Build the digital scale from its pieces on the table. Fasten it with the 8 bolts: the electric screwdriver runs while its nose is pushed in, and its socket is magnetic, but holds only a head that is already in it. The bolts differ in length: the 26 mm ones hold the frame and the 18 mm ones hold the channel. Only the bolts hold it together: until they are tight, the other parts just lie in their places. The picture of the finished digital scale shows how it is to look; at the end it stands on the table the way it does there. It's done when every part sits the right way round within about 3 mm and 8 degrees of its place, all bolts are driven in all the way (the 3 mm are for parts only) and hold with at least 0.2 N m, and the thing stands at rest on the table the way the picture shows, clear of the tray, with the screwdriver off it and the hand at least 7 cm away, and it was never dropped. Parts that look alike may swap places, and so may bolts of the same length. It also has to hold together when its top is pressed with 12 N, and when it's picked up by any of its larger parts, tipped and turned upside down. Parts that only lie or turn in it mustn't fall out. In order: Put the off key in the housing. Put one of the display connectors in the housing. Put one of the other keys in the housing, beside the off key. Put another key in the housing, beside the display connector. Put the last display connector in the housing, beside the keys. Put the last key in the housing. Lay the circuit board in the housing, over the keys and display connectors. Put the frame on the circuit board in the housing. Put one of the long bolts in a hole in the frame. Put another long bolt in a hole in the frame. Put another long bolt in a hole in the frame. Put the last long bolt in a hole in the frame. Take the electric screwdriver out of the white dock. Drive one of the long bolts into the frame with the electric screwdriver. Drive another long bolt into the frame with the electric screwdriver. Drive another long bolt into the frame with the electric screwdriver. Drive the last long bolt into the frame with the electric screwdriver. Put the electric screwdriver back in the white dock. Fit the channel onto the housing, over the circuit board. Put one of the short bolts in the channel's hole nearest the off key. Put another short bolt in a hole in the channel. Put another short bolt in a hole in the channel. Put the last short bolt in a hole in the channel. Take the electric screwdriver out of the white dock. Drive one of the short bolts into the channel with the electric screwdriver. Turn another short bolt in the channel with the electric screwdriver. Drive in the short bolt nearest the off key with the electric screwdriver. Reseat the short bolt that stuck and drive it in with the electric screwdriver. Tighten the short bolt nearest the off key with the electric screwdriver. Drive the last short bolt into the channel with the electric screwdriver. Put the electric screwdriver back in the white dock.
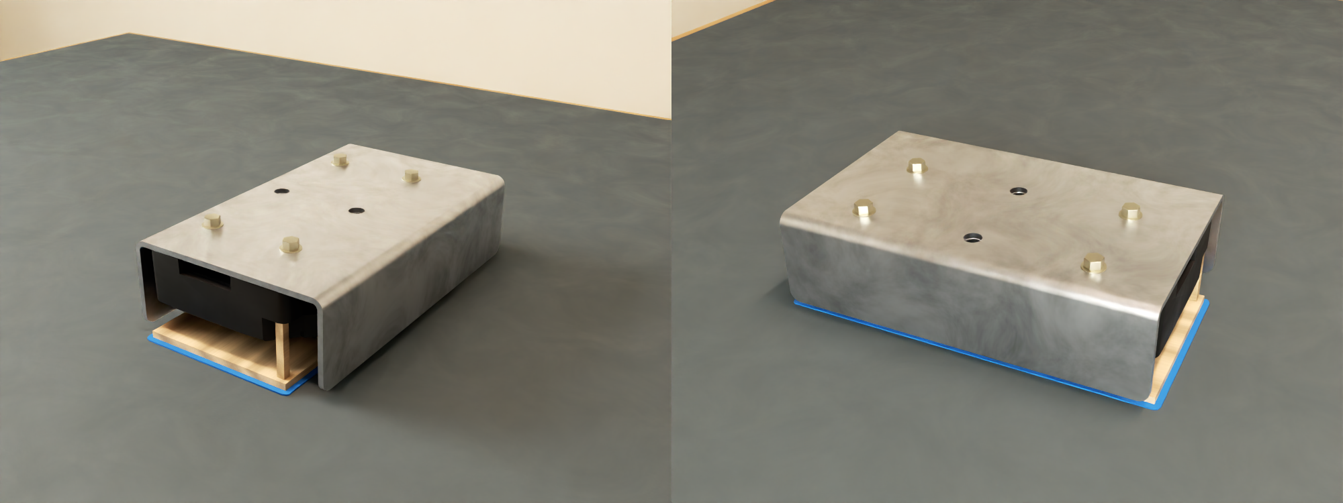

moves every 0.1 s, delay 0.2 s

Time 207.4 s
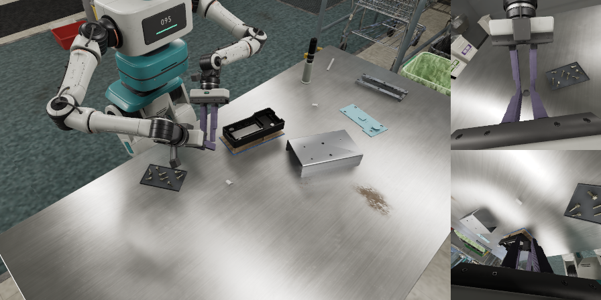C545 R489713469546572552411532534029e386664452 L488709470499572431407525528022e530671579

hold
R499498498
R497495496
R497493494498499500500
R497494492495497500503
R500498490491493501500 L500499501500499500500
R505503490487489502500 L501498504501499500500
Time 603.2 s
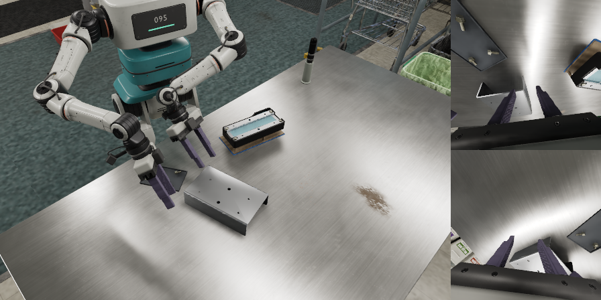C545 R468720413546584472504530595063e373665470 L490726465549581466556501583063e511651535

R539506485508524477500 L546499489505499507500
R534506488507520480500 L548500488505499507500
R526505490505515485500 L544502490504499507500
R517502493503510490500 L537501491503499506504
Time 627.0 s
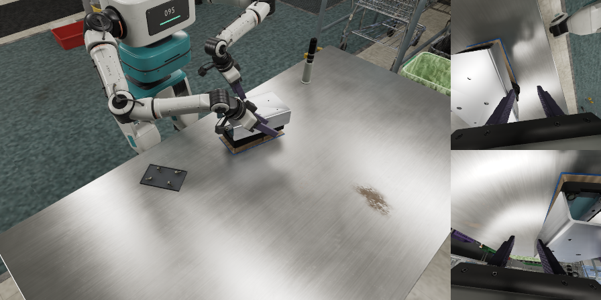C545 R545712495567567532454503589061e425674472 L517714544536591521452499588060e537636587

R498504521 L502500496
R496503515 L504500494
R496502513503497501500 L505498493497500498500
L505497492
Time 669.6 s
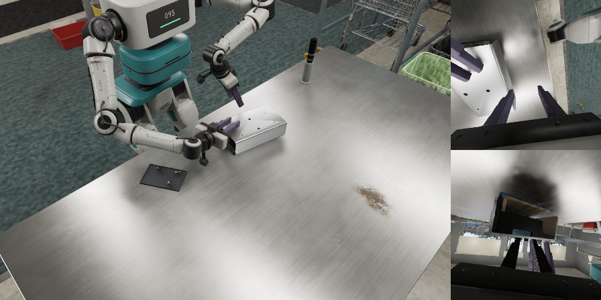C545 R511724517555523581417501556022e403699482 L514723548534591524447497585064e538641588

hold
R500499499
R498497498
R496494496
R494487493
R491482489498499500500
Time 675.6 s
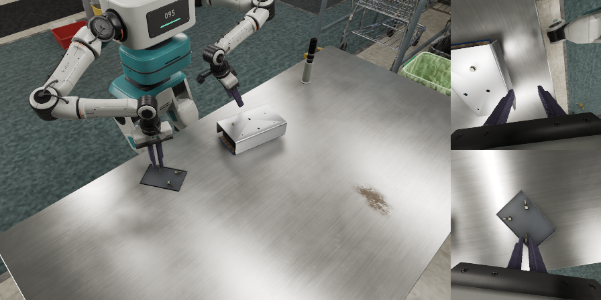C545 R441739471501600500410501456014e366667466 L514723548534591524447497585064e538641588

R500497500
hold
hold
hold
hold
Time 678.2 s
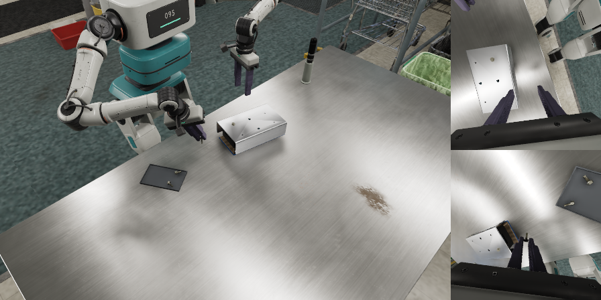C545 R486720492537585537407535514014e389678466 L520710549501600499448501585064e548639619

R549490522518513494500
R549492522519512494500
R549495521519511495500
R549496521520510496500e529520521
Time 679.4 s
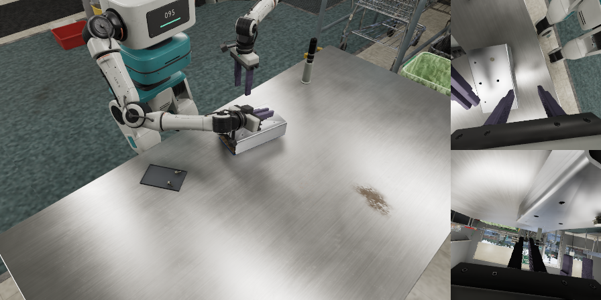C545 R549714520569529566430503571014e429696491 L520711549501600499448501585064e548638619

R506516502502501499500
R501512500
R500506500
R499503500
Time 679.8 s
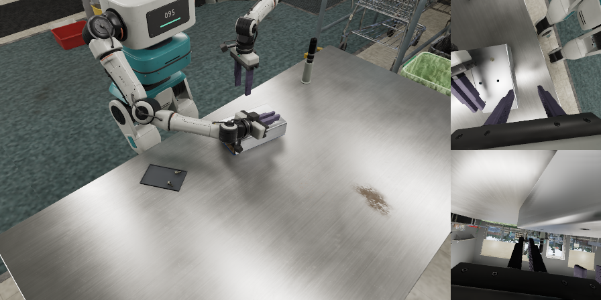C545 R552720522570524567431501572014e433697496 L520710549501600499448501585064e548638619

hold
hold
hold
hold
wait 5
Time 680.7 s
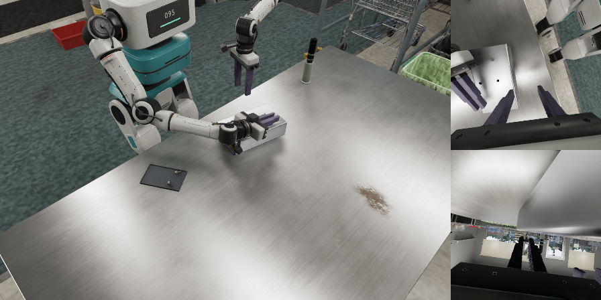C545 R552721522570524567431501572014e433697496 L520710549501600499448501585064e548638619

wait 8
R500501500501500501500
R500502500
R500502500501500500500
R500503500
R499503500
R499503500
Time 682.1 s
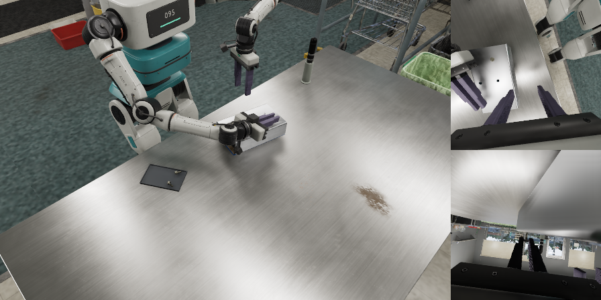C545 R552722522570524567431499572014e434697497 L520710549501600499448501585064e548638619

R500503500500500501500
hold
hold
hold
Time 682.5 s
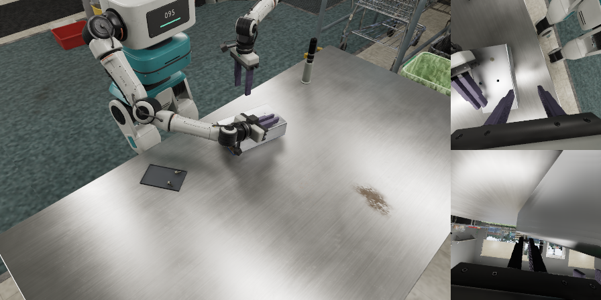C545 R552723522570524567431499572014e434697497 L520711549501600499448501585064e548638619

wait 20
R500501500
R500503500
R500505500500500500514
R501503500500500500508
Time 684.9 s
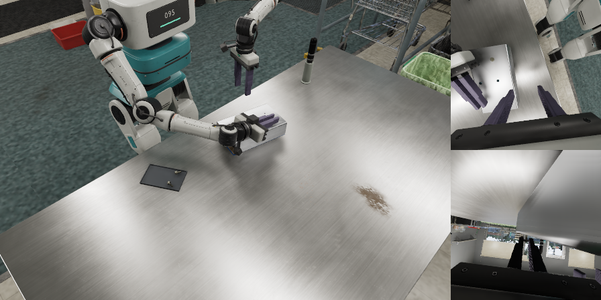C545 R552723522570524567431499572014e434697497 L520710549501600499448501585064e548638619

hold
hold
hold
hold
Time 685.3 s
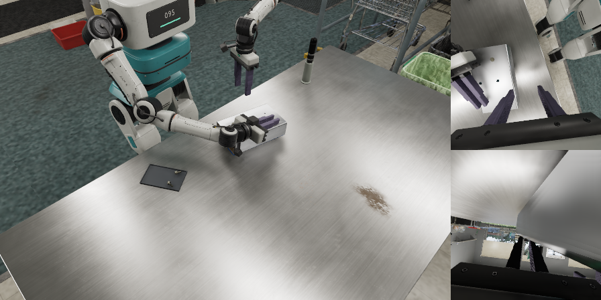C545 R552724522570524567431499572022e434697497 L520710549501600499448501585064e548638619

hold
hold
R499500500
R498498499
R496494496
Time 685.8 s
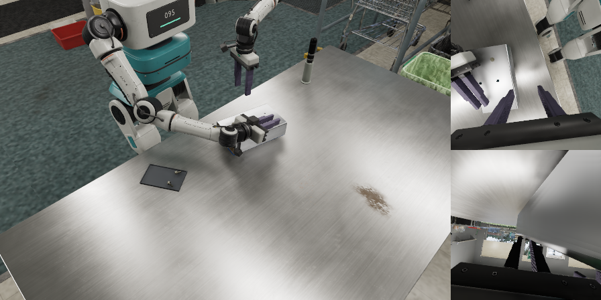C545 R552724522570524567431499572022e434697497 L520710549501600499448501585064e548638619

R493487494
R489483491498499500500
R483482487494498499500
R476484483490497499504
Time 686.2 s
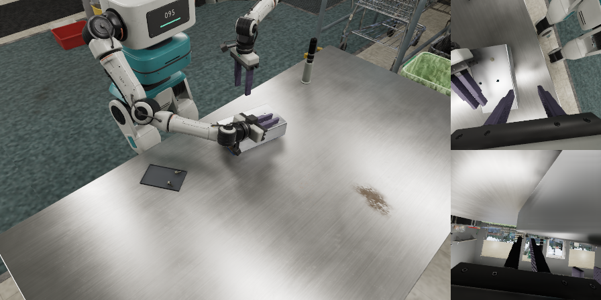C545 R550720520570525567431499572022e430697494 L520710549500600499448501585064e548638619

R468491479484495499500
R462499476478493499500
R457506473475490499500
R455510470474488499500
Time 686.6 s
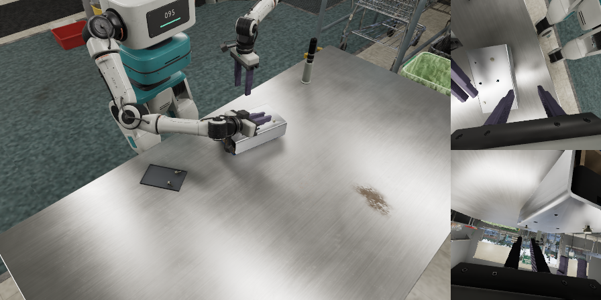C545 R538715511567537564427515567025e418694483 L520710549500600499448501585064e548639619

R453512469473487499500
R453512469474485500500
R453512468475484502500
R454511468475483502503
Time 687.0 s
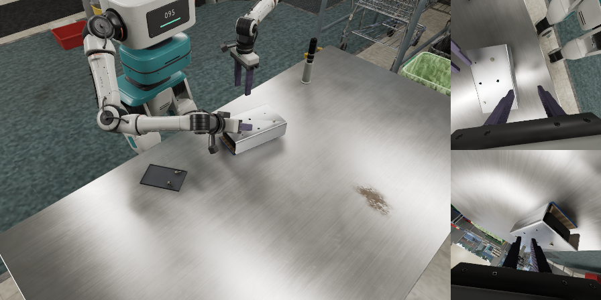C545 R517719498557561555418539542026e405688472 L520711549500600499448501585064e548639619

R454511469476481503500
R453511469477480504500
R453511469478480505496
R453511469479480506500
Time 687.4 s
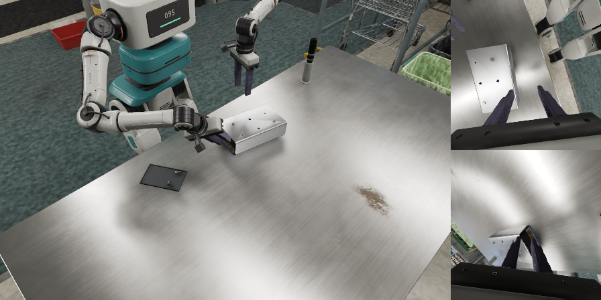C545 R497724484542581541411545502029e394679466 L520710549500600499448501585064e548639619

R453510470480479507500
R453510470482478508506
R454510470483477509500
R456510470484478510500
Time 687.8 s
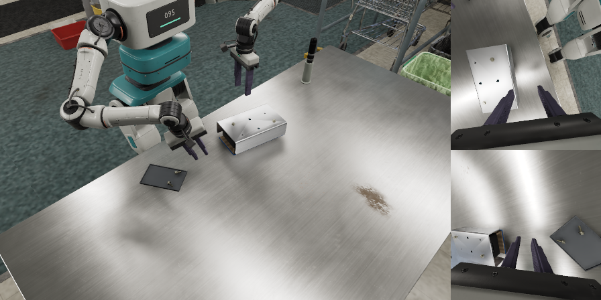C545 R476729470524594524413532461025e385672463 L520710549500600499448501585064e548639619

R461509473486480510500
R468507478489484509500
R477505485493489506500
R486503490496493504500
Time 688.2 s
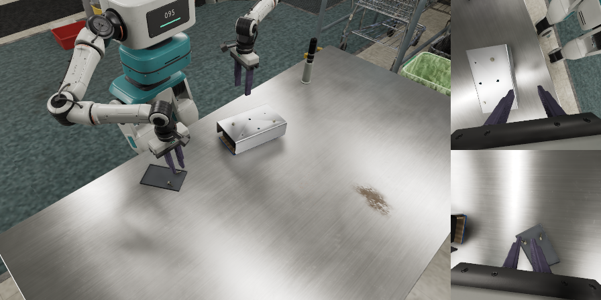C545 R457733457506600506428508431025e379668462 L520710549501600499448501585064e548638619

R494501495
hold
R500500500500500500500
hold
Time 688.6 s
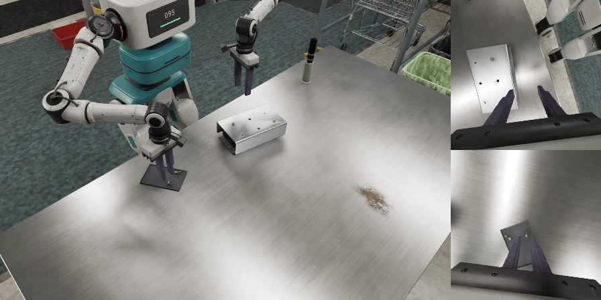C545 R452734453501600501435501424025e378667462 L520710549501600499448501585064e548638619

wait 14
R499503500
R499507500500499500500
R499513500500498500500
R500518500500498500500
R501518500
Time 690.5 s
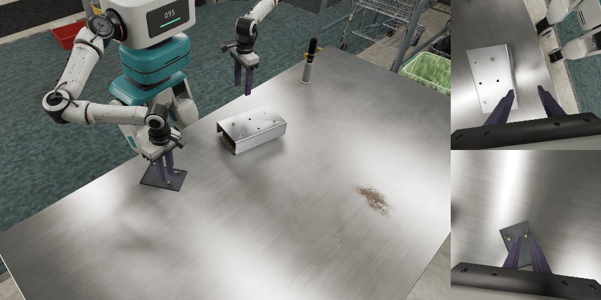C545 R452737453500600501436501423025e377668463 L520710549501600499448501585064e548638619

R501514500
R500509500
R499505500499500500483
R500502500
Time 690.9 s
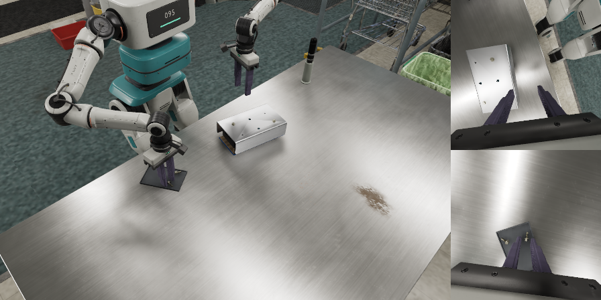C545 R452743453500600501437501423025e378670463 L520710549501600499448501585064e548638619

hold
hold
hold
hold
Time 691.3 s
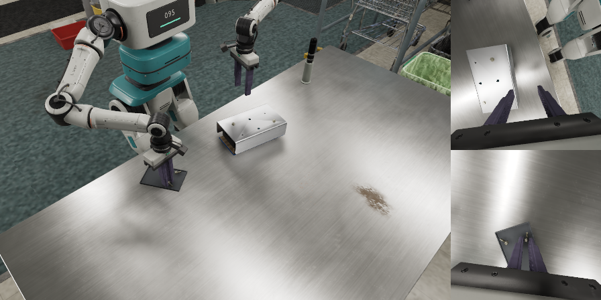C545 R452744453500600500437500423014e378670464 L520710549501600499448501585064e548638619

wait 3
R500494500
R500487500
R500483500
R500484500
R500489500
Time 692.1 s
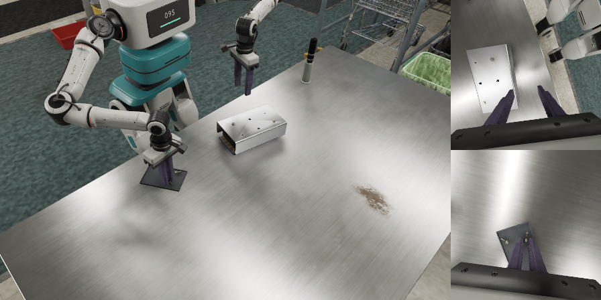C545 R452740453500600500437500423014e378669463 L520710549501600499448501585064e548638619

hold
hold
hold
hold
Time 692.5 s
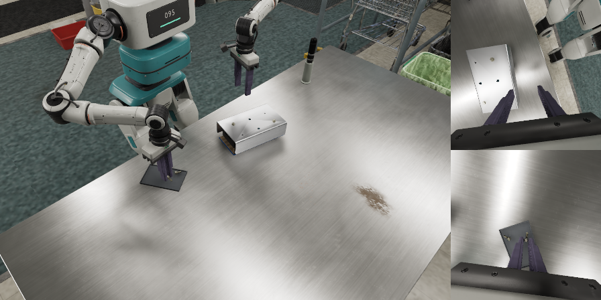C545 R452737453500600500437500423014e378668463 L520710549501600499448501585064e548638619

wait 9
R504499503502503498500
R510497507504506497500
R517496512508511495500
R525494517511516492500
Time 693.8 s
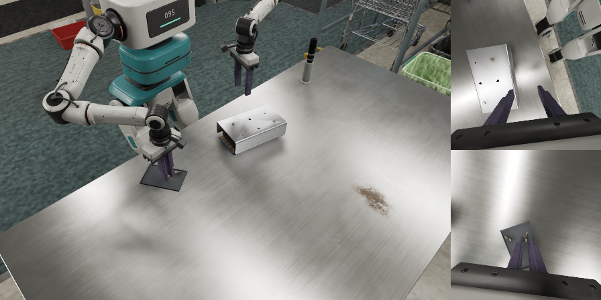C545 R454736454503600503433504426014e378668463 L520710549501600499448501585064e548638619

R531492522514521490500
R536490526517524490500
R538488527520524490500
R538486526521524491500
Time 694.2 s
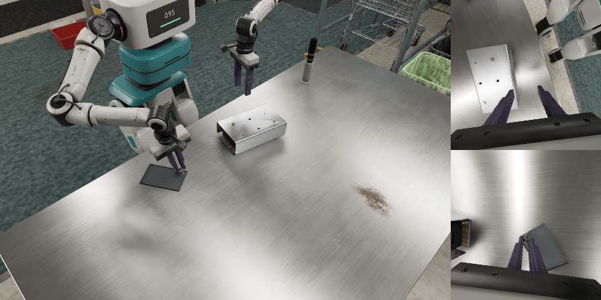C545 R467733464520596520416527452014e381671463 L520710549501600499448501585064e548638619

R537485526522524493500
R536485527524522494500
R537485527525521495500
R537486527526520497500
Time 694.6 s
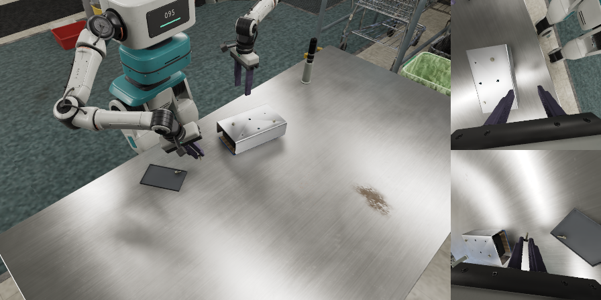C545 R484726476540582541411545497014e384676465 L520710549501600499448501585064e548638619

R537486527527519498500e511514506
R536486527528517498500
R535485525529515499500
R535486524530514500500
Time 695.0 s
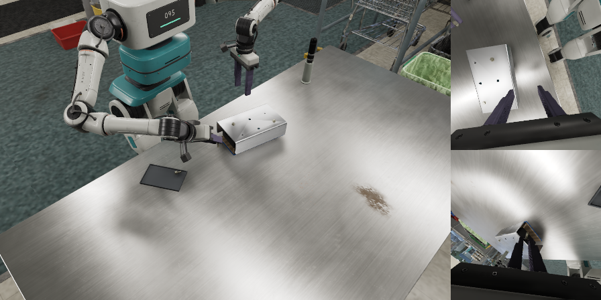C545 R500720489557560556418539541014e390683468 L520711549501600499448501585064e548639619

R534488522529512501500
R530492520527510501500
R523499516522507501500
R517507512516505501500
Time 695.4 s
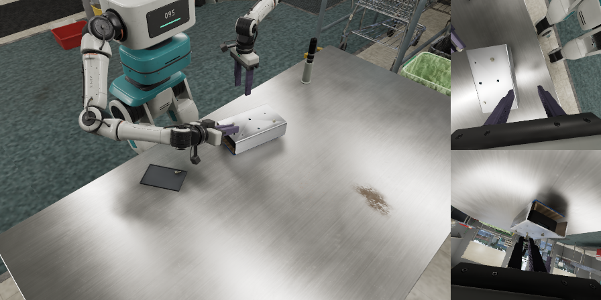C545 R515715499567533566427513567014e398692475 L520710549501600499448501585064e548639619

R510512507509503500500
R504514503
R501511501
R501508500500500501500
